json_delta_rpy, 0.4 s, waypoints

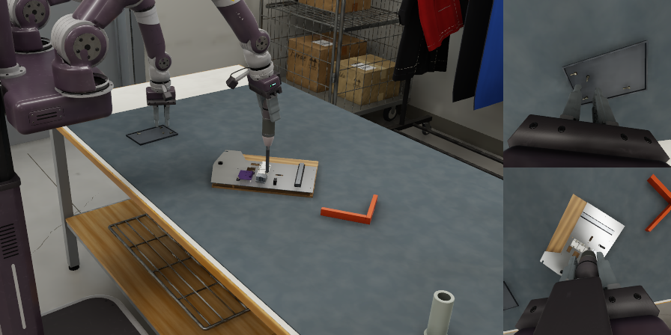R 571 -240 211, 26 -4 -97, -9 -100 1, 36. L 483 241 38, 1 5 -100, -91 42 1, 24. Base. Camera -430 -1482 845, 54 71 -45, 80 -59 2

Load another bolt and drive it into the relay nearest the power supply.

{"right": {"position": {"x": 0.3, "y": 1.3, "z": -0.1}, "grip": 0.28}, "left": {"position": {"x": -0.1, "y": -0.1, "z": 0.2}}, "base": {"forward": 0.0, "left": -0.1, "turn_left": 0.0}}
